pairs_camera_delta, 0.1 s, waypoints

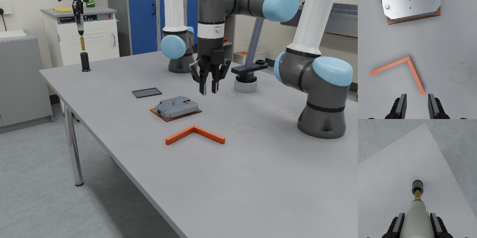R -500 -504 1575, -1 90 43, -6 -43 90, 37. L 92 -100 954, 1 90 43, 92 -18 36, 31. Camera 498, -1 -90 -44

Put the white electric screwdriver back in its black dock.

R: position x=+0 y=+4 z=+1 rotation rx=-0.5 ry=+0.3 rz=-0.6 grip=-10 | L: position x=+0 y=+0 z=+0 rotation rx=-0.1 ry=+0.1 rz=-0.2 grip=+1
